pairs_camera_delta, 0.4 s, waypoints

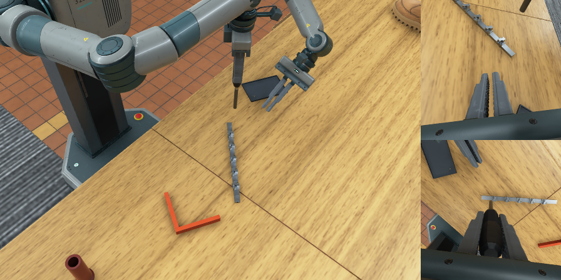R 78 -189 1098, -1 61 79, -4 79 -61, 28. L 194 -114 1296, -59 74 33, -77 -64 6, 8. Base. Camera 1020, 0 -61 -79

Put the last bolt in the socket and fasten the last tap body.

R: position x=+0 y=+0 z=+0 grip=-9 | L: position x=+52 y=-74 z=+63 rotation rx=+19.5 ry=-12.8 rz=-19.0 grip=+3 | base forward=+0 left=+0 turn_left=+0.0
